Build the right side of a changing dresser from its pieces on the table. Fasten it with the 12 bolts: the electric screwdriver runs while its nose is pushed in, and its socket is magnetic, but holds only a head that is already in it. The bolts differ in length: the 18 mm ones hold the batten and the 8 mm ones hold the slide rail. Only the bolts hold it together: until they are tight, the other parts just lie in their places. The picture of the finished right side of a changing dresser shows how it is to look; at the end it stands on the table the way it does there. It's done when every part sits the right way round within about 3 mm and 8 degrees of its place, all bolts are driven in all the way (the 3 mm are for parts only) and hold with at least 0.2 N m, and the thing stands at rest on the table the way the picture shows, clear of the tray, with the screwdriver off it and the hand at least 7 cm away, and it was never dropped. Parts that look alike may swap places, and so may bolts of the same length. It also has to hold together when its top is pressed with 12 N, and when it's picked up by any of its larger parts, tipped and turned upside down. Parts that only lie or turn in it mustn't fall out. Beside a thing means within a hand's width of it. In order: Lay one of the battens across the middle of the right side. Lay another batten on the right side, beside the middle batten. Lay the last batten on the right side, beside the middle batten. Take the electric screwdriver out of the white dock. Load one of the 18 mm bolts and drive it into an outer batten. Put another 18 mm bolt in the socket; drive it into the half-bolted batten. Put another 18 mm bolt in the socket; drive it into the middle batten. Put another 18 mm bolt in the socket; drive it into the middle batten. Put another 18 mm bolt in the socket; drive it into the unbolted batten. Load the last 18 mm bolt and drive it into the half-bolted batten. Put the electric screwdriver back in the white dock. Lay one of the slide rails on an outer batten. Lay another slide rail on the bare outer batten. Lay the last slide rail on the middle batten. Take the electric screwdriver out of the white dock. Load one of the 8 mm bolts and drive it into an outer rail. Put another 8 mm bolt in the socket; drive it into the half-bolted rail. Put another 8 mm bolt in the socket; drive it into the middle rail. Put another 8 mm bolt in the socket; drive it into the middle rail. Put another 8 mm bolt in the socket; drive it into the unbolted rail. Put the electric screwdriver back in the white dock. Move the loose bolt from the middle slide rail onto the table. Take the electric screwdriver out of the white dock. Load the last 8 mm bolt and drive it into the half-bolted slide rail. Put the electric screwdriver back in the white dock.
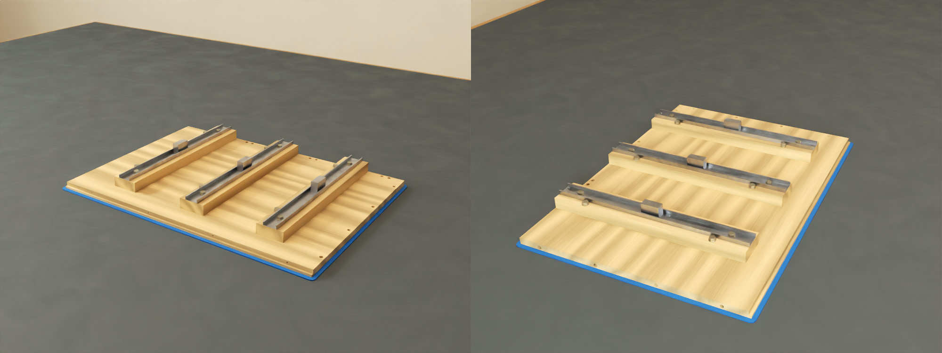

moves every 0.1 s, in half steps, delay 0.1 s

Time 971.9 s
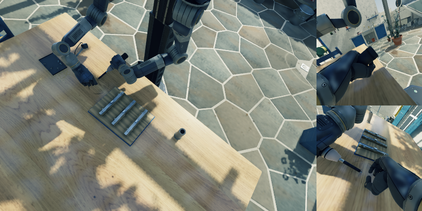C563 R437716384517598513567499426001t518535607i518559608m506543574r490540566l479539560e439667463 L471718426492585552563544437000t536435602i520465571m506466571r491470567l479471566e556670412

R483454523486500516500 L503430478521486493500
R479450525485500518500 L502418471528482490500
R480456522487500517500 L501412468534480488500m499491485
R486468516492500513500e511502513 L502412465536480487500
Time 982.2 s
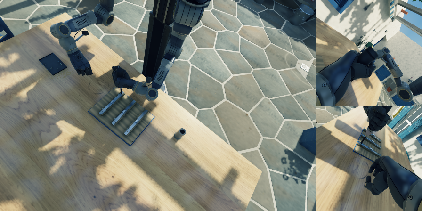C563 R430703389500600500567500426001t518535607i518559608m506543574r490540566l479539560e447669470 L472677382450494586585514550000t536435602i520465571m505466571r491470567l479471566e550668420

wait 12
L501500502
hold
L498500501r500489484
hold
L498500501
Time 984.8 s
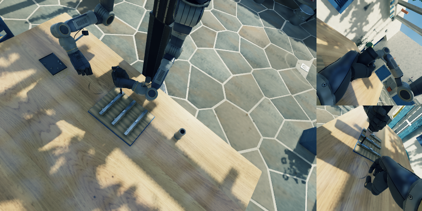C563 R430703389500600500567500426001t518535607i518559608m506543574r490540566l479539560e447669470 L471677382450495586585513550000t536435602i520465571m506466571r491470567l479471566e551669419

hold
hold
hold
Lr498490484
hold
hold
hold
hold
hold
hold
Lr499490483
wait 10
Lt498491495r500489484
hold
hold
Lt498491494
hold
Lr499490483
hold
hold
L501502502
L501506502
L501508502
L501508502r498490483
L501508502
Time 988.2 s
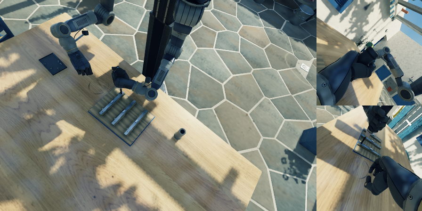C563 R430703389500600500567500426001t518535607i518559608m506543574r490540566l479539560e447669470 L471678383450495586585513550000t536435602i520465571m506466571r491470567l479471566e550669419

hold
hold
hold
hold
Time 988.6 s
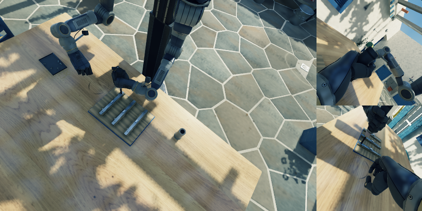C563 R430703390500600500567500426001t518535607i518559608m506543574r490540566l479539560e447669470 L471678383450495587585514550000t536435602i520465571m506466571r491470567l479471566e551669419

hold
hold
hold
L502506499
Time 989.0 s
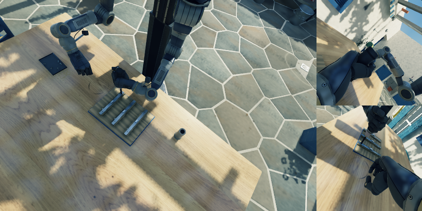C563 R430703389500600500567500426001t518535607i518559608m506543574r490540566l479539560e447669470 L471678383450495587586513550000t536435602i520465571m506466571r491470567l479471566e551669419

Lr499489484
hold
hold
Li501492485
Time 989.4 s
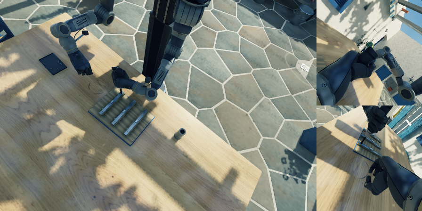C563 R430703390500600500567500426001t518535607i518559608m506543574r490540566l479539560e447669470 L471678383450495586585513550000t536435602i520465571m506466571r491470567l479471566e550669419

hold
hold
L503506501
Lt497491494
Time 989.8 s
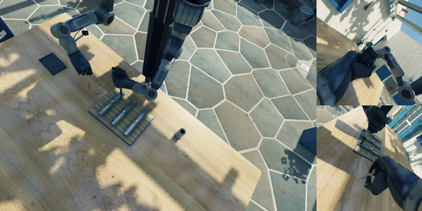C563 R430703389500600500567500426001t518535607i518559608m506543574r490540566l479539560e447669470 L471679383450495586585513550000t536435602i520465571m506466571r491470567l479471566e550669419

hold
hold
hold
hold
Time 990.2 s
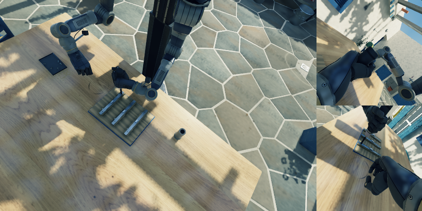C563 R430703389500600500567500426001t518535607i518559608m506543574r490540566l479539560e447669470 L471679383450495587585514550000t536435602i520465571m506466571r491470567l479471566e550669419

Lr499490483
hold
L502506499
hold
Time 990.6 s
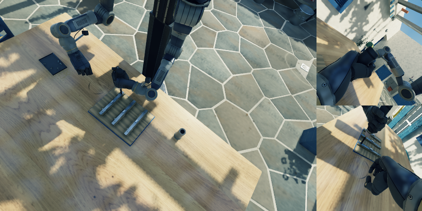C563 R430703389500600500567500426001t518535607i518559608m506543574r490540566l479539560e447669470 L471679383450495587585514550000t536435602i520465571m506466571r491470567l479471566e550669419

hold
hold
hold
hold
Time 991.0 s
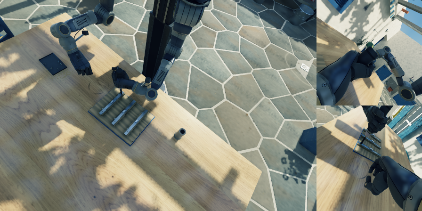C563 R430703389500600500567500426001t518535607i518559608m506543574r490540566l479539560e447669470 L471679383450495586585514550000t536435602i519465571m506466571r491470567l479471566e550669419

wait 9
Lm500491485
hold
hold
hold
Li502492485
hold
hold
hold
hold
hold
hold
Lm499491485
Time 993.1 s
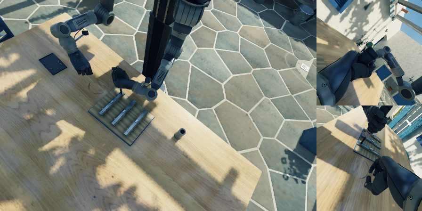C563 R430703389500600500567500426001t518535607i518559608m506543574r490540566l479539560e447669470 L471679383450495586585514550000t536435602i520465571m506466571r491470567l479471566e550669419

hold
hold
Lt498491495
hold
hold
Lt498491494
hold
hold
hold
hold
hold
hold
Lm500491486
hold
hold
hold
hold
Lt497491494
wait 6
Li501491485
hold
hold
hold
Lr498490483
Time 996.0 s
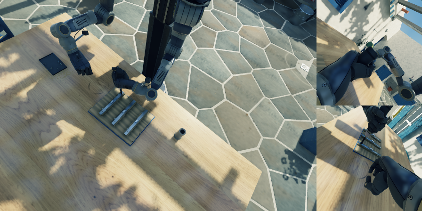C563 R430703389500600500567500426001t518535607i518559608m506543574r490540566l479539560e447669470 L471679383450495587585514550000t536435602i519465571m505466571r491470567l479471566e550669419

hold
hold
hold
hold
hold
hold
Lr499490483
Lm500491485
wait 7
Li502492485
hold
hold
